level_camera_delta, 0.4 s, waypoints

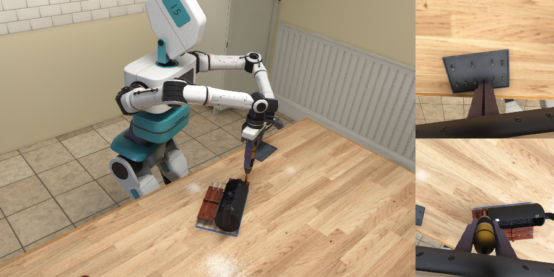R 218 901 1215, 0 100 -1, -48 -1 -88, 36. L 299 1077 1569, -14 98 11, -61 0 -79, 2. Base. Camera 1094, 3 55 83, 100 -6 0

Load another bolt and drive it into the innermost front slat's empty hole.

R500502497500499499490 L499502501500500500499 B500500500
